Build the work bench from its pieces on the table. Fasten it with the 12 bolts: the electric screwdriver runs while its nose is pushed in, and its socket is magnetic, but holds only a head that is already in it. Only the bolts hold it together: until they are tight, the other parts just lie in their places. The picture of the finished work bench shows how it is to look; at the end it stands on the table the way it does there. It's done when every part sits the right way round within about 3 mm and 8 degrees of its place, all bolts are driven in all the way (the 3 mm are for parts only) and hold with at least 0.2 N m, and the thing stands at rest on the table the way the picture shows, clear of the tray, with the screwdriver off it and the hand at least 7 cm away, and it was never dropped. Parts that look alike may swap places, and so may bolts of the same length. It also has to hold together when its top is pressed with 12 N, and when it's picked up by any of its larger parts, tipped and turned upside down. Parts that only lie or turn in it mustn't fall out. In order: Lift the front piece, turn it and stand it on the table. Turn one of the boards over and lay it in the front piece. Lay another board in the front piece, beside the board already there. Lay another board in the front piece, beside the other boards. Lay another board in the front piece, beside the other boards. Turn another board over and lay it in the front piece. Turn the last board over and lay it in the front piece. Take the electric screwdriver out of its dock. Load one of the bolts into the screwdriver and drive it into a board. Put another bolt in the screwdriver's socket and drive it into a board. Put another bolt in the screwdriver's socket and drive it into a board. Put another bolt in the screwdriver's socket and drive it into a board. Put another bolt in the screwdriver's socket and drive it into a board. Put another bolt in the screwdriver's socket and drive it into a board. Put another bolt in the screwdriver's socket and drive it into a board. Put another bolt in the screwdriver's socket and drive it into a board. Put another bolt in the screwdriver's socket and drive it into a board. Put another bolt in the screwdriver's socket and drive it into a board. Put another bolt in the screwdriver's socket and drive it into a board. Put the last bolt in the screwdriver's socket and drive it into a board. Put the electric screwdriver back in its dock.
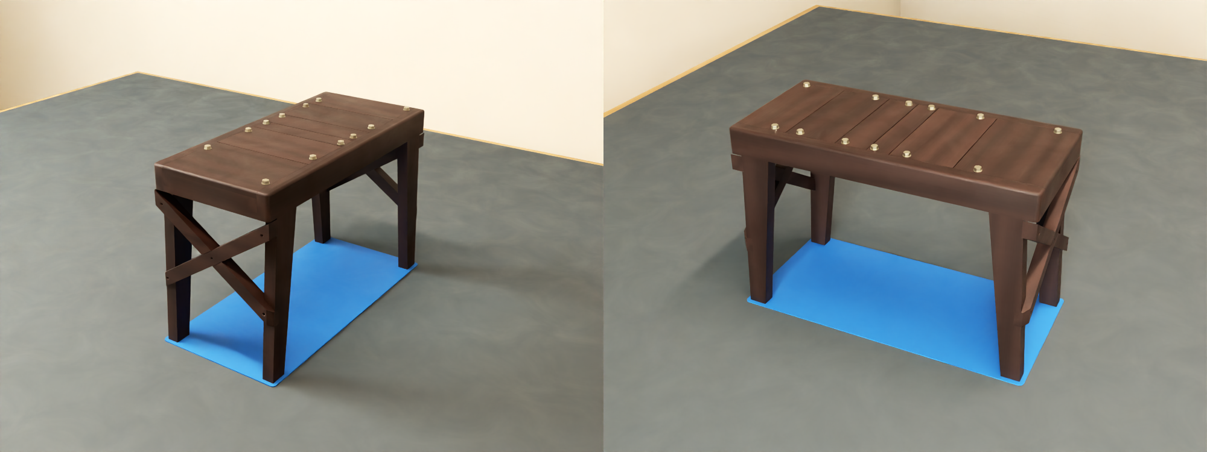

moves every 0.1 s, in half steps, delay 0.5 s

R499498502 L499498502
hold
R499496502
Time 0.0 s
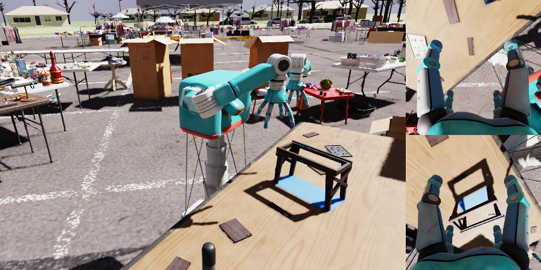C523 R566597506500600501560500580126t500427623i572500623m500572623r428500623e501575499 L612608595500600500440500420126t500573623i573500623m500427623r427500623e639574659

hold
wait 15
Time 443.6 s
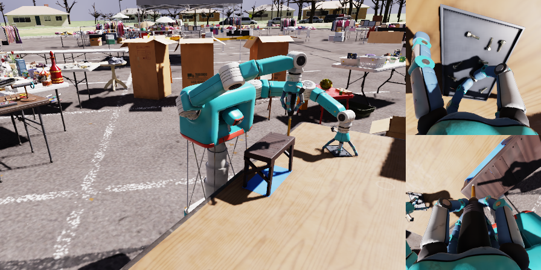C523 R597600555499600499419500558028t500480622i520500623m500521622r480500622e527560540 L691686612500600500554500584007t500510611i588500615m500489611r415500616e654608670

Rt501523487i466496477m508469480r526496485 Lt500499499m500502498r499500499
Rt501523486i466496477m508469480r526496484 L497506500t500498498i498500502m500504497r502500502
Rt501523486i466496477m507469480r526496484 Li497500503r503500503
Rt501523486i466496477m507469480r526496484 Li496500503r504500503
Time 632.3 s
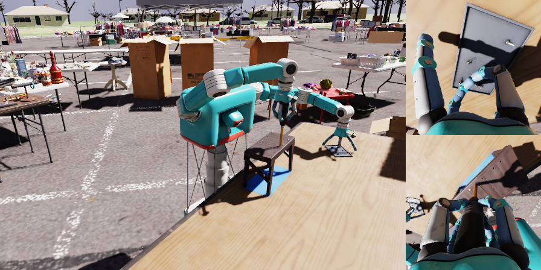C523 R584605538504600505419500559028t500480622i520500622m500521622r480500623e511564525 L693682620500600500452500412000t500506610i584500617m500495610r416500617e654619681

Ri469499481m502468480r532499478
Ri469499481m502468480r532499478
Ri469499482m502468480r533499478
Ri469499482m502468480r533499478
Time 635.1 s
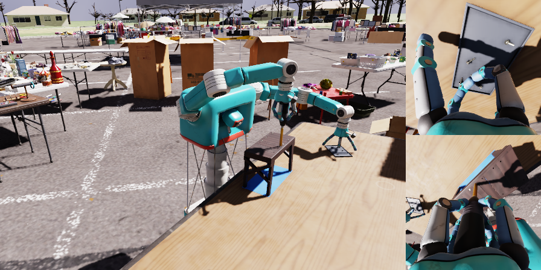C523 R584605538504600505419500559028t500480622i520500622m500521622r480500623e511564525 L693682620500600500452500412000t500506610i584500617m500495610r416500617e654619681

Ri469499482m501468480r533499477
Ri469499482m501468480r533499477
Ri469499482m501468480r533499477 Lm500503497
Ri469499482m501468480r533499477
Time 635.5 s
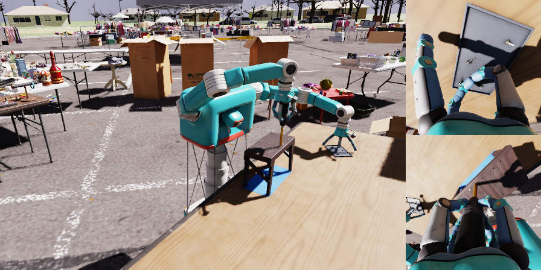C523 R584605538504600505419500559028t500480622i520500622m500521622r480500623e511564525 L693682620500600500452500412000t500506610i584500617m500495610r416500617e654619681

R499502502500500500500i469499482m501468480r533499477
Ri469499482m501468480r533499477 Lm500503498
R499504502499500502500i469499482m501468480r533499477
R497504500496500502500i469499482m501468480r533499477
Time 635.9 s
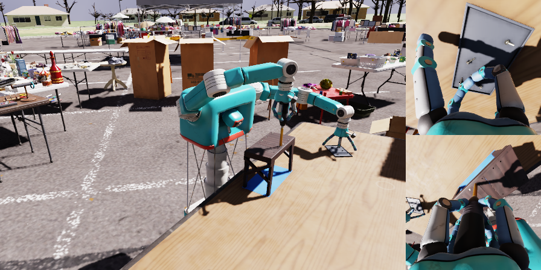C523 R584605538504600505419500559028t500480622i520500622m500521622r480500623e511564525 L693682620500600500452500412000t500506610i584500617m500495610r416500617e654619681

R498504499496500502500i469499482m501468480r533499477
R497504500498500503500i469499482m501468480r533499477
R497504500496500505500i469499481m501468480r533499477
Ri469499481m501468480r532499477
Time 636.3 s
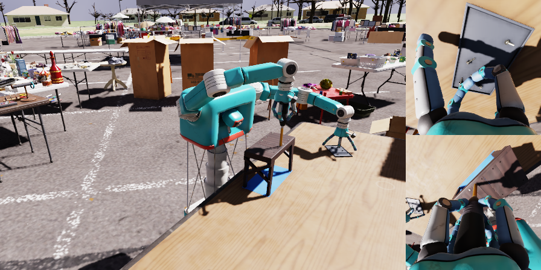C523 R584606537503600504419500559028t500480622i520500623m500521622r480500622e511564525 L693682620500600500452500412000t500506610i584500617m500495610r416500617e654619681

R500506500498500503500i469499481m501468480r532499478
R498506499i469499481m501468480r532499478
Ri469499481m501468480r532499478
R498506499i469499481m501468480r532499478
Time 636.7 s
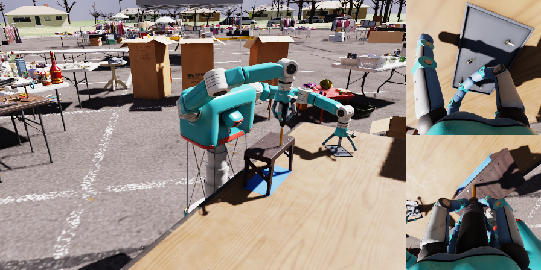C523 R583606537501600500419500559028t500480622i521500623m500521622r480500622e512563526 L693682620500600500452500412000t500506610i584500617m500495610r416500617e654619681

Ri469499481m501468480r532499478
Ri469499481m501468480r532499478
R497506500i468499481m501468480r532499478
Ri468499481m501468480r532499478
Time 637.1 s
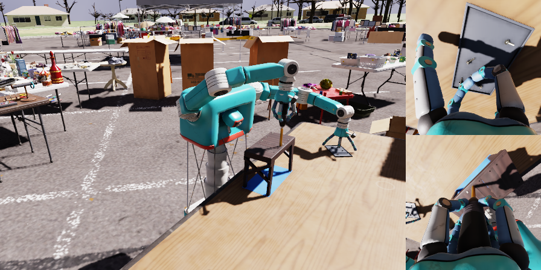C523 R583606537499600499419500558028t500480622i521500623m500521622r480500622e513563527 L693682620500600500452500412000t500506610i584500617m500495610r416500617e654619681

Ri468499481m501468480r532499478
Ri468499480m501468480r532499478
Ri468499480m502468480r532499478
Ri468499480m502468480r532499478
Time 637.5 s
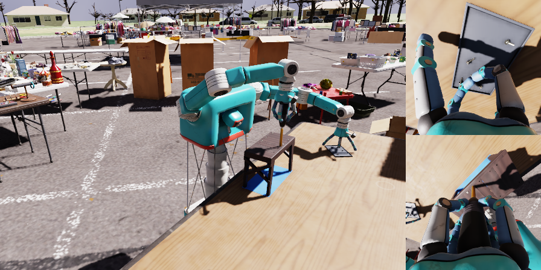C523 R583606537500600499419500558028t500480622i521500623m500521622r480500622e512563526 L693682620500600500452500412000t500506610i584500617m500495610r416500617e654619681

Ri468499480m502468480r532499478
Ri468499480m502468480r532499478
Ri468499480m502468480r532499478
Ri468499480m502468480r532499478
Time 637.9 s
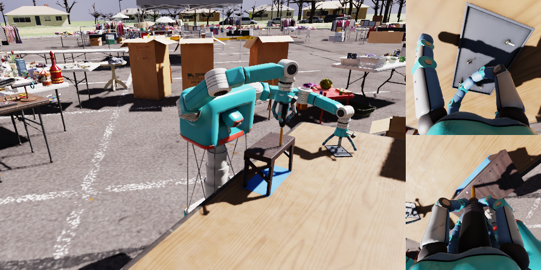C523 R583606537500600499419500558028t500480622i521500623m500521622r480500622e512563526 L693682620500600500452500412000t500506610i584500617m500495610r416500617e654619681

Ri468499480m502468480r532499479
Ri468499480m502468480r532499479
Ri468499480m502468480r532499479
Ri468499480m502468480r532499479
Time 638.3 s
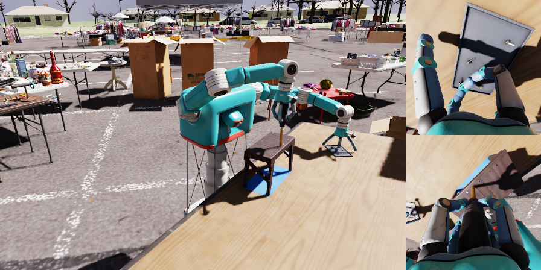C523 R583606537500600499419500558028t500480622i521500623m500521622r480500622e512563526 L693682620500600500452500412000t500506610i584500617m500495610r416500617e654619681

Ri468499480m502468480r532499479
Ri468499480m502468480r532499479
Ri468499480m502468480r532499479
Ri468499480m502468480r532499479
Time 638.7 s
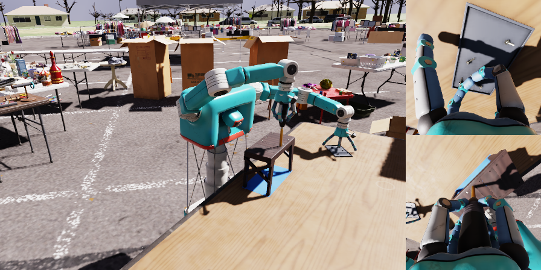C523 R583606537500600499419500558028t500480622i521500623m500521622r480500622e512563526 L693682620500600500452500412000t500506610i584500617m500495610r416500617e654619681

Ri468499480m502468480r532499479
Ri468499480m502468480r532499479
Ri468499480m502468480r532499479
Ri468499480m502468480r532499479
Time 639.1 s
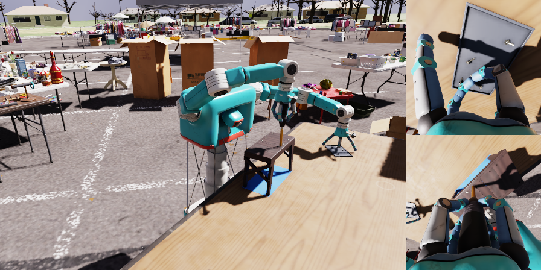C523 R583606537500600499419500559028t500480622i521500623m500521622r480500622e512563526 L693682620500600500452500412000t500506610i584500617m500495610r416500617e654619681

Ri468499480m502468480r532499479
Ri468499480m502468480r532499479
Ri468499480m502468480r532499479
Ri468499480m502468480r532499479
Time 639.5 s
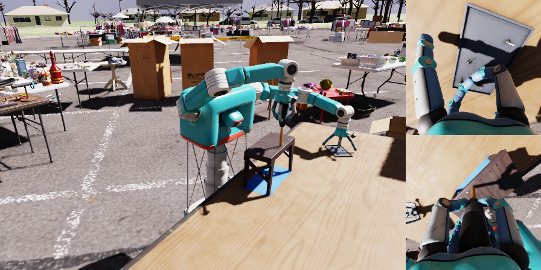C523 R583606537500600499419500559028t500480622i521500623m500521622r480500622e512563526 L693682620500600500452500412000t500506610i584500617m500495610r416500617e654619681

Ri468499480m502468480r531499479
Ri468499480m502468480r531499479
Ri468499480m502468480r531499479
Ri468499480m502468480r531499479
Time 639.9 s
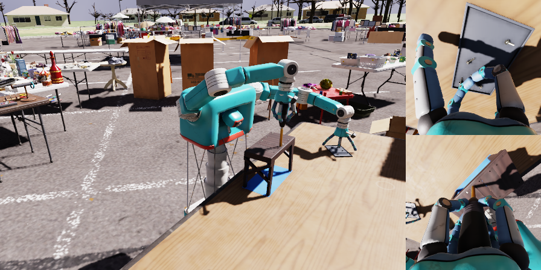C523 R583606537500600499419500559028t500480622i521500623m500521622r480500622e512563526 L693682620500600500452500412000t500506610i584500617m500495610r416500617e654619681

Ri468499479m502468480r531499479
Ri468499479m502468480r531499479
Ri468499479m502468480r531499479
Ri468499479m502468480r531499479
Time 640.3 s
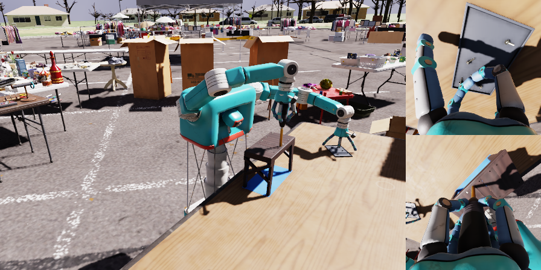C523 R583606537500600499419500559028t500480622i521500623m500521622r480500622e512563526 L693682620500600500452500412000t500506610i584500617m500495610r416500617e654619681

Ri468499479m502468480r531499479
Ri468499479m502468480r531499479
Ri468499479m502468480r531499479
Ri468499479m502468480r531499479
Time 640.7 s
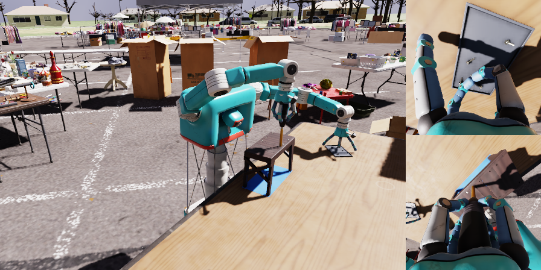C523 R583606537500600499419500559028t500480622i521500623m500521622r480500622e512563526 L693682620500600500452500412000t500506610i584500617m500495610r416500617e654619681

Ri468499479m502468480r531499479
Ri468499479m502468480r531499479
Ri468499479m502468480r531499479
Ri468499479m502468480r531499479
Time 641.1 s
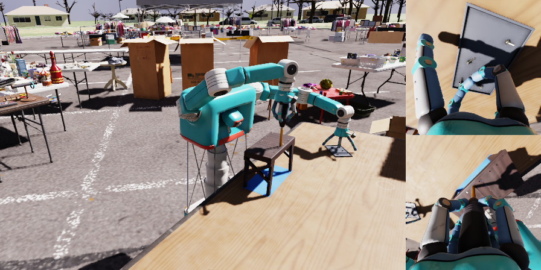C523 R583606537500600499419500559028t500480622i521500623m500521622r480500622e512563526 L693682620500600500452500412000t500506610i584500617m500495610r416500617e654619681

Ri468499479m503468480r531499479
Ri468499479m503468480r531499479
Ri468499479m503468480r531499479
Ri468499479m503468480r531499479
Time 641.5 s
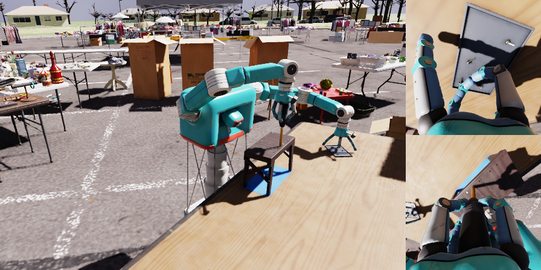C523 R583606537500600499419500559028t500480622i521500623m500521622r480500622e512563526 L693682620500600500452500412000t500506610i584500617m500495610r416500617e654619681

Ri467499479m503468480r531499479
Ri467499479m503468480r531499480
Ri467499479m503468480r531499480
Ri467499479m503468480r531499480 L499494502
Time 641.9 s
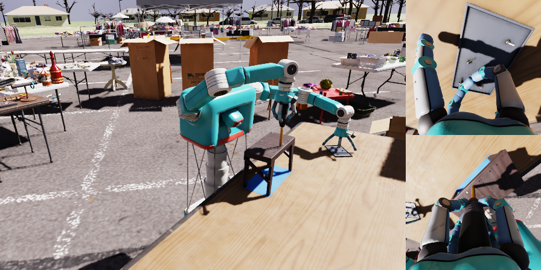C523 R583606537500600499419500559028t500480622i521500623m500521622r480500622e512563526 L693682620500600500452500412000t500506610i584500617m500495610r416500617e654619681

Ri467499479m503468480r531499480 L499490502
Ri467499479m503468480r531499480 L496484499500498500500
Ri467499479m503468480r531499480 L488474496500494500500
Ri467499479m503468480r531499480 L480464493499488502500
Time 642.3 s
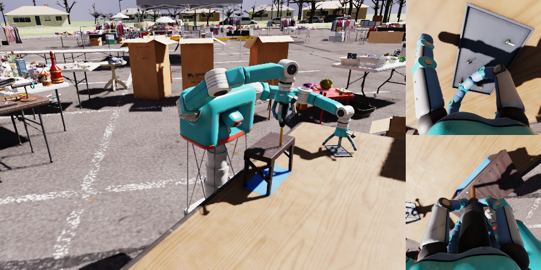C523 R583606537500600499419500559028t500480622i521500623m500521622r480500622e512563526 L693682620500600500452500412000t500506610i584500617m500495610r416500617e654619681

Ri467499479m503468480r531499480 L465456490499482502500
Ri467499479m503468480r531499480 L451448486498474503500
Ri467499479m503468480r531499480 L435442480495466506500
R500500500i467499479m503468480r531499480 L428438477496462509500
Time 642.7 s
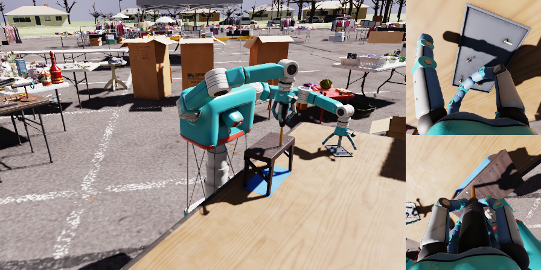C523 R583606537500600499419500559028t500480622i521500623m500521622r480500622e512563526 L692679620500600500454500411000t500506610i584500617m500495610r416500617e654617681

R500496500i467499479m503468480r531499480 L423438474493460512500
R499492502i467499479m503468480r531499480 L422438475490458517500e499476512
R499488502i467499479m503468480r531499480 L422438475488456523500t500498499
R499482502i467499479m503468480r531499480 L424438475487458528500
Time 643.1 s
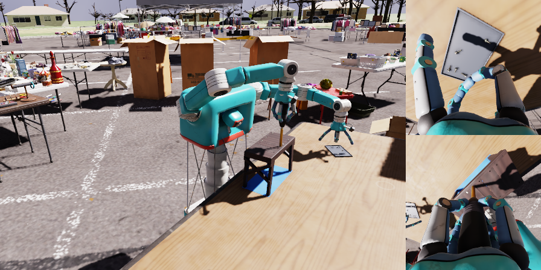C523 R583606537500600499419500559028t500480622i521500623m500521622r480500622e512563526 L682669617498600498472497404000t500506610i584500617m500495610r416500617e654613684

R498474503i467499479m503468480r531499480 L426442476485460531500
R501470508501500496500m503468480r531499480 L426440476484460535500
R506470519506500492500m503468480r531499480 L425444478482462541500
R512468531513500485500i467499478m503468479r531499480 L429446478483466544500
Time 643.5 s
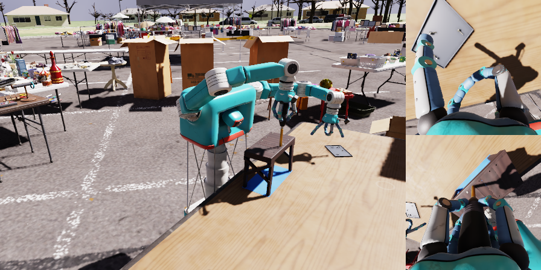C523 R583605537499600499419499559028t500480622i521500623m500521623r480500622e513562527 L665656610488599489503489401000t500506610i584500617m500495610r416500617e654608687

R517464547521500478500i467499478m503468479r531499480 L434450479483470547500
R522460561526500472500i467499478m503468479r531499480 L435452480482472549500
R529458573529500467500i467499478m503468479r531499480 L440456484482474551500
R533458581533500465500i467499478m503468479r531499480 L446460486484478550500
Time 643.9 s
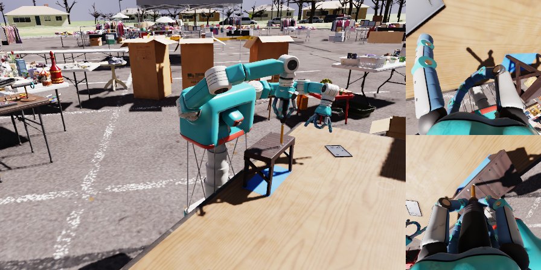C523 R584600538502600501419501559028t500480622i521500623m500521623r480500622e513561528 L649643604469590470536483408000t500506610i584500617m500495610r416500617e653607691

R533462581535500466500i467499478m503468479r531499480 L455468487484484543500e496514522
R532468575532500466500i467499478m503468479r531499480e493514490 L464474491488488533500
R535480567526500472500i467499478m503468479r531499480 L476480495492492524500e497514510
R534490562518500479500i467499478m503468479r531499480 L485482497494496515500
